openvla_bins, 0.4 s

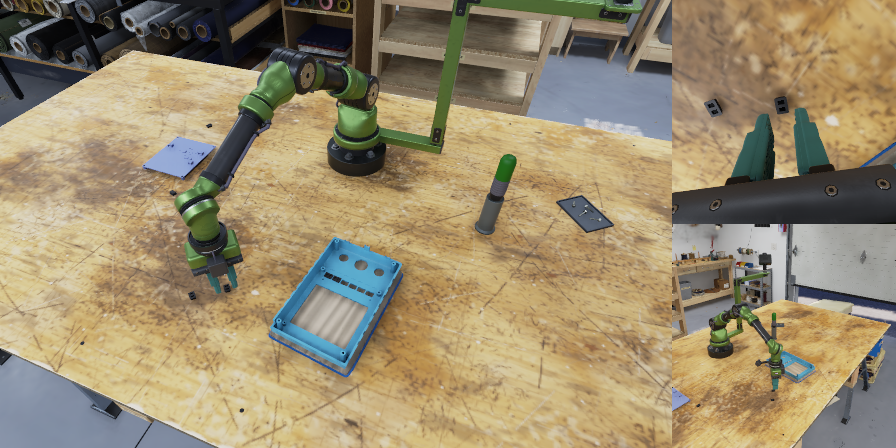R -230 121 841, 2 69 72, 92 -29 26, 23. Camera 1481, -2 -70 -72

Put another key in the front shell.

128 130 130 128 129 128 63
